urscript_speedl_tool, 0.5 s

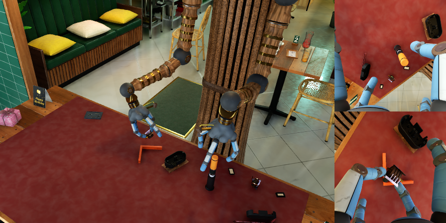R -70 1136 1366, 41 89 -19, -67 16 -72, 37, tips 0 -28 179, 116 0 177, 0 29 179, -116 0 177. L 259 947 1012, -8 100 1, -85 -7 51, 119, tips 0 75 179, 146 0 158, 0 -63 179, -146 0 158. Base. Camera 1267, 2 58 81, 100 -4 0

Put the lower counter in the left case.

speedl(in_tool([0.207, 0.043, 0.032, -0.05, 0.57, 0.94]), a=5) # right
rq_move(225) # right
set_thumb([0.000, 0.000, 0.000]) # right
set_index([0.000, 0.000, 0.000]) # right
set_middle([0.000, 0.000, 0.000]) # right
set_ring([0.000, 0.000, 0.000]) # right
speedl(in_tool([-0.048, 0.169, 0.074, -0.59, 0.25, 0.00]), a=5) # left
rq_move(154) # left
set_thumb([0.000, -0.036, 0.000]) # left
set_index([0.000, 0.000, 0.000]) # left
set_middle([0.000, 0.038, 0.000]) # left
set_ring([0.000, 0.000, 0.000]) # left
set_base([0.000, 0.000, 0.000])
